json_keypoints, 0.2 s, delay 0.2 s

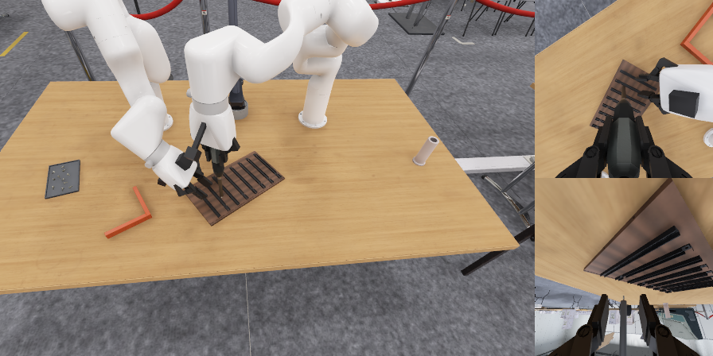R 475 -123 845, 20 65 -73, -96 29 -1, 40. L 495 -65 1005, 0 -1 -100, -46 -89 1, 30. Camera 1005 -18 1514, -63 11 -77, 11 99 6
{"right": {"points": [450.3, -201.5, 932.2, 503.6, -132.1, 844.8, 446.1, -114.7, 844.2]}, "left": {"points": [495.5, -63.8, 1124.8, 483.9, -86.7, 1004.9, 506.9, -42.8, 1004.6]}}

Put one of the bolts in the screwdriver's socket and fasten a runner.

{"right": {"points": [475.6, -175.0, 917.2, 518.6, -114.1, 818.5, 460.0, -102.5, 818.2]}, "left": {"points": [498.4, -57.0, 1094.8, 493.7, -66.7, 974.9, 503.0, -49.0, 974.7]}}
